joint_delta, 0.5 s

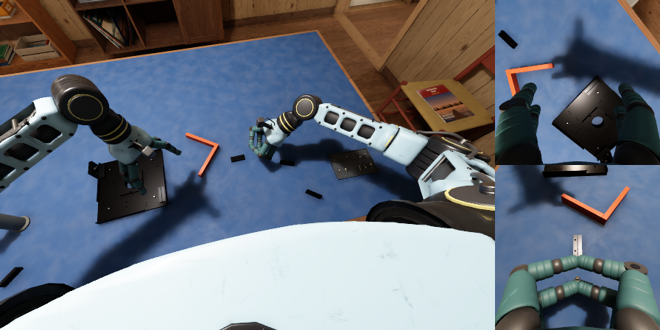R joints 34 51 -56 100 94 -58 27, 431 -102 805, -1 69 -73, 100 1 0, 0, tips 19 -5 109, 19 6 109, -19 5 108, -19 -5 108. L joints 57 56 -63 119 86 -95 15, 380 174 901, -15 -15 -98, -71 70 0, 112, tips 19 66 131, 19 -66 131, -19 -66 131, -19 66 131. Torso joints 679. Base. Camera 114 -14 1358, 43 -10 -90, -22 -97 0

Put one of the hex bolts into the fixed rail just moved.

R460411507459535560451500t500506496i500492494m500494495r500506495 Lt500500500r500500500
